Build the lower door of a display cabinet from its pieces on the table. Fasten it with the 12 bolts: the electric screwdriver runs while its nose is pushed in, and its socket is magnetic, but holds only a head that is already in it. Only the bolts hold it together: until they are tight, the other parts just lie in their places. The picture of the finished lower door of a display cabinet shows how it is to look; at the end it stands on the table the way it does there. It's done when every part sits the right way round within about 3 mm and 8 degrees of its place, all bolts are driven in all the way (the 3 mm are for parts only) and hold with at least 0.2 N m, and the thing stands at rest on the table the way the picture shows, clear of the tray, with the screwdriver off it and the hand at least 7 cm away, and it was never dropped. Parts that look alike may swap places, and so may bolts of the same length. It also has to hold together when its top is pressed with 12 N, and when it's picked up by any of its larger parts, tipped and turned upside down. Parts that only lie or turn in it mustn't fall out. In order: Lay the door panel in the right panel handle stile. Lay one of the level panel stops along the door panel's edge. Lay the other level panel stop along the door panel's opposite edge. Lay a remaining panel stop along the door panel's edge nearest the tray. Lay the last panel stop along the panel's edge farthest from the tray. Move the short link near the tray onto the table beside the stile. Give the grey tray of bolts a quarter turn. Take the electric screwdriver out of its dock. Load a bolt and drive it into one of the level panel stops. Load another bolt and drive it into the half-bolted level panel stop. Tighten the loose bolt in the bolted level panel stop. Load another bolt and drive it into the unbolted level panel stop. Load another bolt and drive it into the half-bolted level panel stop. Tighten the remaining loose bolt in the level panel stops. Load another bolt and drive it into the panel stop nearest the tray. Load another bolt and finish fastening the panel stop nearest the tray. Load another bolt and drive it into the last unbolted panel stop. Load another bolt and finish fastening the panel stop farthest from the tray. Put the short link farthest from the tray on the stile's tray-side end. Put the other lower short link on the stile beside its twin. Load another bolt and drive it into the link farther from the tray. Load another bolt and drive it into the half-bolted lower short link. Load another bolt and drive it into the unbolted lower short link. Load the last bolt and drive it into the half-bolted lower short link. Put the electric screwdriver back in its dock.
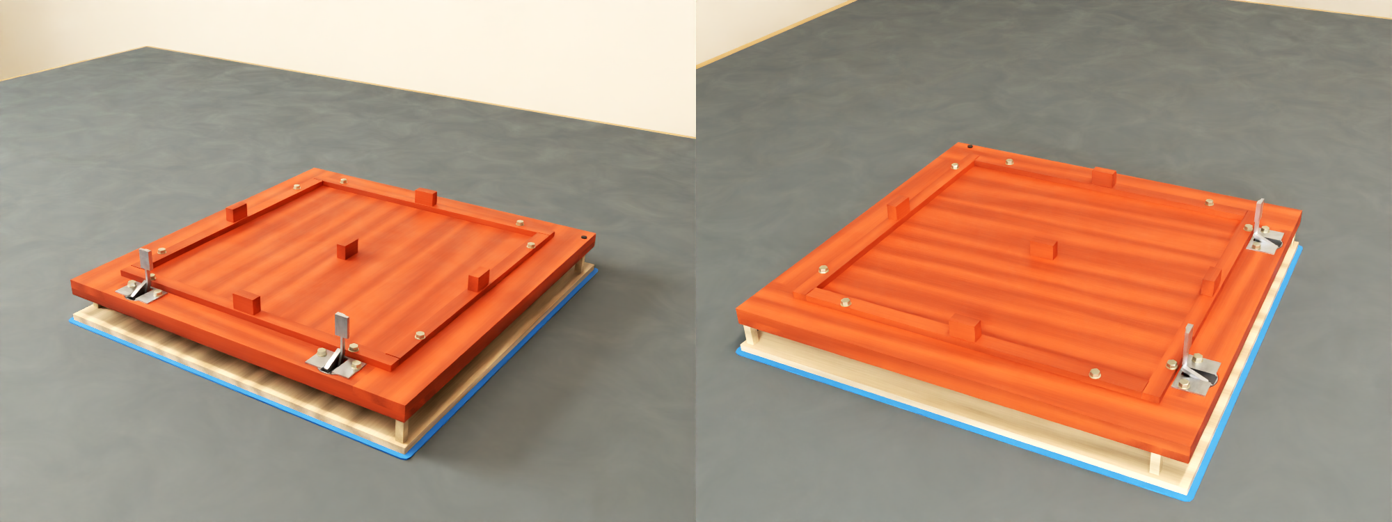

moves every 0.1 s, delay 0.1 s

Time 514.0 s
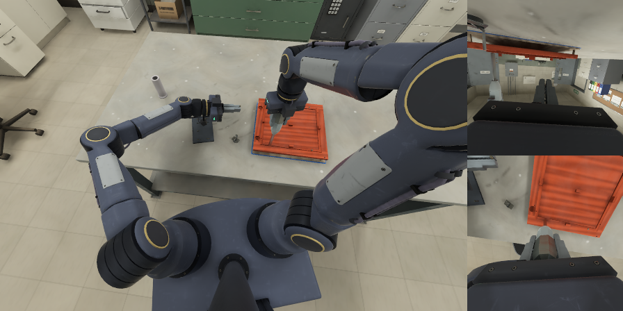C562 R540626344500600500599500514034e555528278 L508649382597518513486501599001e402617317

hold
R501502498
R501502498
R501503498
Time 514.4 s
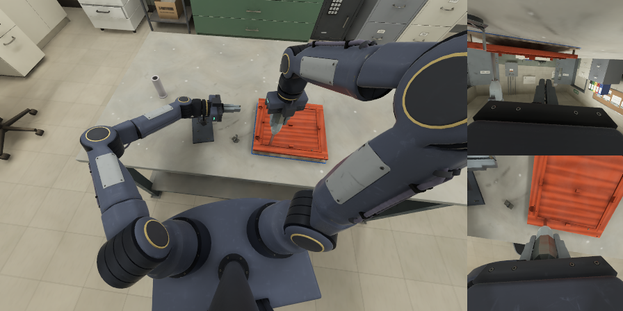C562 R540626344500600500599500514034e555528277 L508649382597518513486501599001e402617317

hold
hold
hold
hold
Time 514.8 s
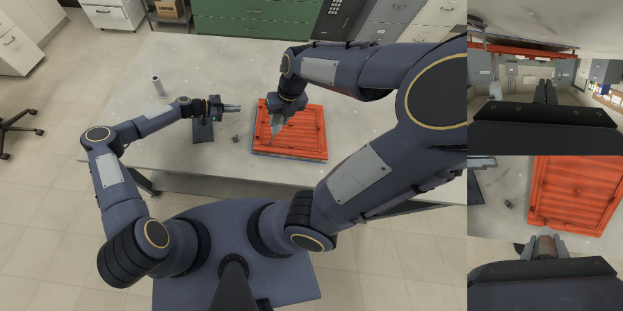C562 R540626344500600501599500514034e556528277 L508649382597518513486501599001e402617317

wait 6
R500502499
R500500499
R500499499
R500498499
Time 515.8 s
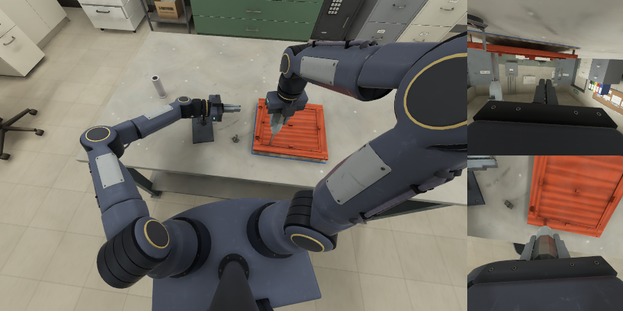C562 R540626344500600500599500514034e555528277 L508649382597518513486501599001e402617317

R500498499
hold
hold
hold
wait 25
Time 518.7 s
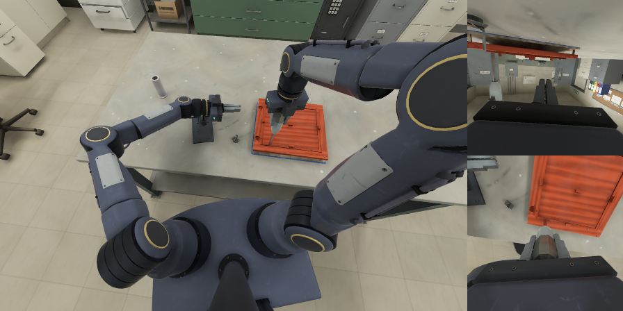C563 R540625344500600500599500514034e556528277 L508649382597518513486501599001e402617317

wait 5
R500499499
R500492499
R500482499
R500468499 L500499499
R500460499
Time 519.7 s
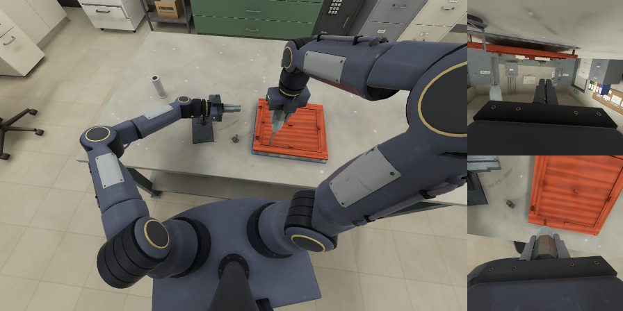C563 R540616344500600501599500514034e559528274 L508649382597518513486501599001e402617317

R496459504
R491462510
R481473520
R473484530
